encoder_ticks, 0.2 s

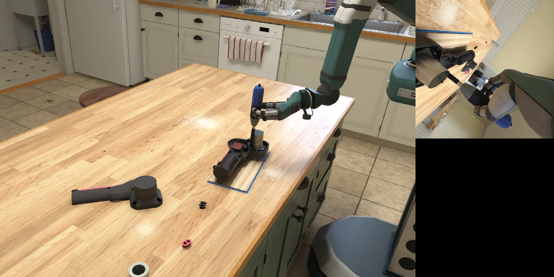R joints -47 54 120 -75 -89, 490 417 189, 98 17 -13, -18 98 -8, 26, tips 15 27 124, 23 68 126, 6 67 125. Torso joints 698. Base. Camera 85 1429 653, 44 -76 -47, -85 -52 4
1510,2661,3416,1190,1038,26,15,27,124,23,68,126,6,67,125,698,0,0,2048

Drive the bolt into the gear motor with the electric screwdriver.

1510,2660,3420,1195,1035,11,13,58,111,21,47,118,6,55,121,698,0,0,2048
